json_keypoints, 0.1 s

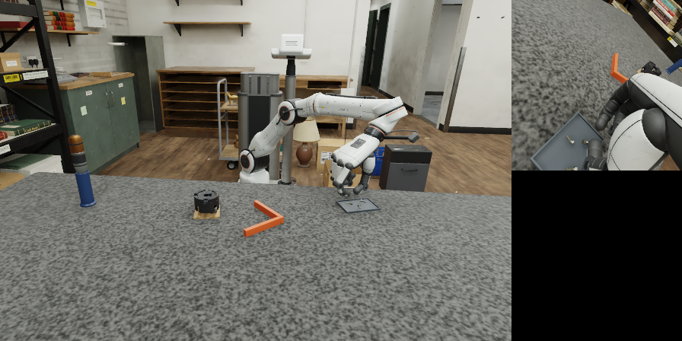R 590 370 34, 2 -4 -100, 57 -82 5, 6, tips 24 47 154, 25 86 156, 9 62 106, -14 57 94, -31 56 84. Base. Camera 1559 175 487, -93 -10 -36, -11 99 1
{"arm": {"points": [587.4, 375.1, 154.4, 582.6, 380.8, 33.9, 597.3, 359.5, 35.1], "thumb": [24.1, 47.0, 154.5], "index": [25.1, 86.2, 156.4], "middle": [9.2, 62.2, 105.6], "ring": [-13.9, 57.3, 93.8], "little": [-30.5, 55.5, 84.4]}, "base": [0.0, 0.0, 0.000]}

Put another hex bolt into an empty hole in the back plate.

{"arm": {"points": [587.4, 386.2, 150.3, 582.9, 393.7, 29.9, 597.8, 372.5, 30.9], "thumb": [24.2, 46.8, 154.5], "index": [24.6, 86.4, 156.3], "middle": [9.2, 62.2, 105.7], "ring": [-14.0, 57.2, 93.9], "little": [-30.2, 54.8, 83.9]}, "base": [-0.1, 0.3, 0.000]}
